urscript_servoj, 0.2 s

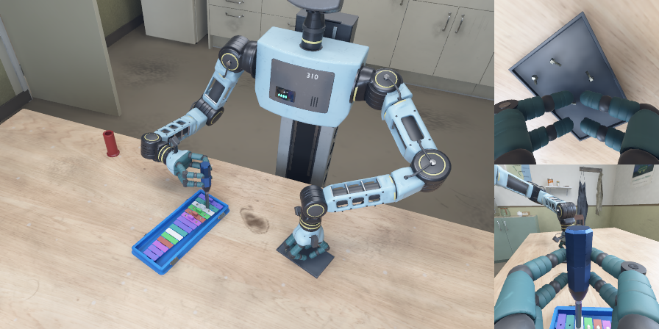R joints -5 23 12 102 111 -87 11, 414 -174 171, 16 99 -4, 99 -16 0, 21, tips 19 -17 128, 19 20 131, -19 20 131, -19 -17 129. L joints 66 45 -92 105 -116 77 -165, 436 171 9, 5 4 -100, -65 76 0, 6, tips 19 11 109, 19 -11 109, -19 -11 109, -19 12 109. Torso joints 673. Base. Camera 1144 276 987, -68 -29 -67, -42 91 3
servoj([-0.0923, 0.4067, 0.2036, 1.7879, 1.9354, -1.5103, 0.1887]) # right
rq_move(208) # right
set_thumb([0.019, -0.017, 0.128]) # right
set_index([0.019, 0.020, 0.131]) # right
set_middle([-0.019, 0.020, 0.131]) # right
set_ring([-0.019, -0.017, 0.129]) # right
servoj([1.1503, 0.7832, -1.6118, 1.8258, -2.0257, 1.3432, -2.8880]) # left
rq_move(241) # left
set_thumb([0.019, 0.011, 0.109]) # left
set_index([0.019, -0.011, 0.109]) # left
set_middle([-0.019, -0.011, 0.109]) # left
set_ring([-0.019, 0.012, 0.109]) # left
set_torso([0.673])
set_base([0.000, 0.000, 0.0000])

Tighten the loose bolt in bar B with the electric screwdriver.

servoj([-0.0898, 0.3932, 0.1896, 1.7766, 1.9265, -1.5023, 0.1694]) # right
rq_move(241) # right
set_thumb([0.019, 0.005, 0.118]) # right
set_index([0.019, -0.018, 0.108]) # right
set_middle([-0.019, -0.017, 0.108]) # right
set_ring([-0.019, 0.017, 0.109]) # right
servoj([1.1496, 0.7830, -1.6121, 1.8257, -2.0264, 1.3423, -2.8879]) # left
rq_move(240) # left
set_middle([-0.019, -0.012, 0.109]) # left
set_base([0.000, 0.000, -0.0001])
